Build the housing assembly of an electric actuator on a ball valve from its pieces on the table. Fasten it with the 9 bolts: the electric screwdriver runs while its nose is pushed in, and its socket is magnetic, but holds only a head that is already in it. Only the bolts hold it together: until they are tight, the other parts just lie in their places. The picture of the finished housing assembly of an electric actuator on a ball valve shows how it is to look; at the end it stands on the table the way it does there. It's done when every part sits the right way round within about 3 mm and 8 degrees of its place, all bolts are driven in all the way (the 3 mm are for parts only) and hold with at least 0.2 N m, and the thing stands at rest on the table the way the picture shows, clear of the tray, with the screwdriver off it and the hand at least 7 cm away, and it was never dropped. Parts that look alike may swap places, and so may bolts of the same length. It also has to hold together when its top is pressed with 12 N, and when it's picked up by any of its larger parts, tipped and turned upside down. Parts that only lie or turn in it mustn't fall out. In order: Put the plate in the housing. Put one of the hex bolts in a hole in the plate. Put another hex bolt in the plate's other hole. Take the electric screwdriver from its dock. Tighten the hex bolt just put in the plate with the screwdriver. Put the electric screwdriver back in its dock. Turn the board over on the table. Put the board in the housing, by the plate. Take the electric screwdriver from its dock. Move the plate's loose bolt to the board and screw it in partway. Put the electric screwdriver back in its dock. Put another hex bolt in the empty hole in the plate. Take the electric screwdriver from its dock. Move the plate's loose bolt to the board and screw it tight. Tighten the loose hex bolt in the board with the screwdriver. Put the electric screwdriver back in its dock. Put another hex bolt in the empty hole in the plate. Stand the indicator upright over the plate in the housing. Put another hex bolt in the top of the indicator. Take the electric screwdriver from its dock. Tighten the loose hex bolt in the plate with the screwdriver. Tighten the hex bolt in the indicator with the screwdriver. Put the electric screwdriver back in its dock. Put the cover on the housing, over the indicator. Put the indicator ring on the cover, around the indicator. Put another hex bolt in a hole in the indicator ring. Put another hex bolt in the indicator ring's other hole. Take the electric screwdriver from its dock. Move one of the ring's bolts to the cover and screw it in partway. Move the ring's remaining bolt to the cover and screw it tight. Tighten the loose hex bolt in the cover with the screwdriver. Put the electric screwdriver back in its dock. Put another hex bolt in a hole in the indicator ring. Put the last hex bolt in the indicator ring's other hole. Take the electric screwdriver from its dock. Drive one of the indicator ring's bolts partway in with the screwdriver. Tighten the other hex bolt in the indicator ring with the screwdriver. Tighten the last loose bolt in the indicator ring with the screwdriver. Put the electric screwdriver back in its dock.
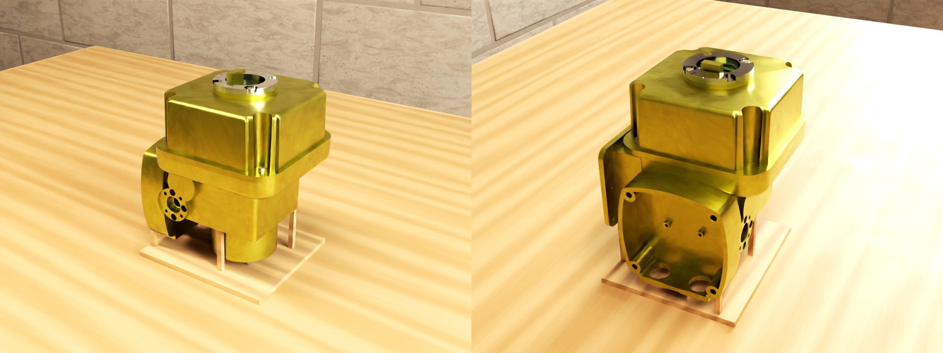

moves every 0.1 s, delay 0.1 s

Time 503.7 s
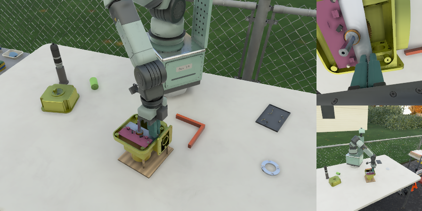C540 R495668415504600497558500582006e465558474

R500502499499500499500
R500502500498500497500
R500501500497500495500
R500501500496500495500
R500501500497500496500
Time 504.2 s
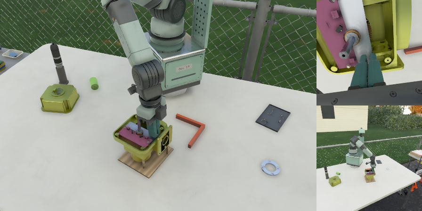C540 R495668415508600495558500582006e462558475

R500501500497500496500
R500501500498500497500
R500501500
hold
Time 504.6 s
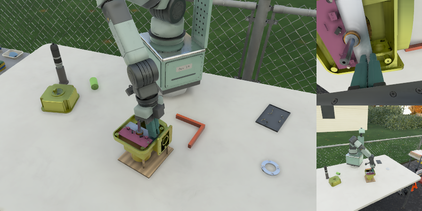C540 R494669415513599491558500582006e459559478

hold
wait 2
Re519487496
hold
R500499500500500500514
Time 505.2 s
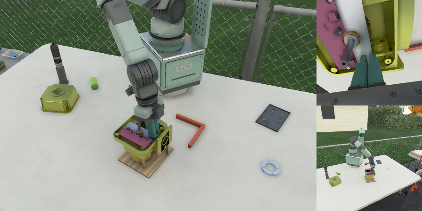C540 R494669415514599491558500582006e461557477

R500500500500500500504
hold
hold
hold
